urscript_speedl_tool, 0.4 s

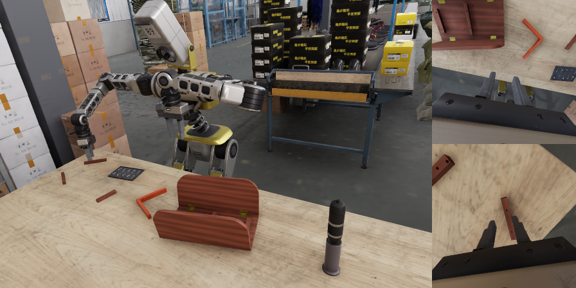R -724 659 1351, 0 100 0, -16 0 99, 35. L -185 421 985, 0 100 0, -86 0 52, 36. Base. Camera 1462, -4 43 90, 100 10 0

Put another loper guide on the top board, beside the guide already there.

speedl(in_tool([-0.008, 0.023, 0.061, 0.00, 0.00, 0.00]), a=5) # right
rq_move(173) # right
speedl(in_tool([0.000, 0.000, 0.000, 0.00, 0.00, 0.00]), a=5) # left
rq_move(171) # left
set_base([0.000, 0.000, 0.000])
